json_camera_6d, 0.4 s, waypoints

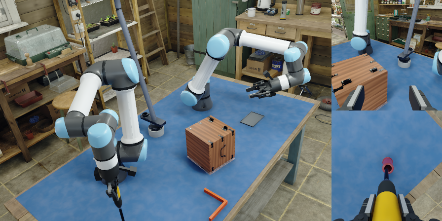R -190 308 1162, 10 83 54, 2 54 -84, 29. L 456 -96 1644, -93 30 21, 1 -55 84, 60. Camera 1183, -10 -84 -54
{"right": {"position": [-0.190, 0.308, 1.162], "rotation": [0.994, -0.099, -0.037, 0.023, 0.543, -0.840], "gripper": 0.029}, "left": {"position": [0.456, -0.096, 1.644], "rotation": [-0.364, -0.782, -0.506, 0.015, -0.548, 0.836], "gripper": 0.060}}

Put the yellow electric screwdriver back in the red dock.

{"right": {"position": [-0.191, 0.317, 1.163], "rotation": [0.995, -0.095, -0.035, 0.022, 0.538, -0.843], "gripper": 0.020}, "left": {"position": [0.456, -0.096, 1.644], "rotation": [-0.366, -0.783, -0.503, 0.020, -0.547, 0.837], "gripper": 0.060}}
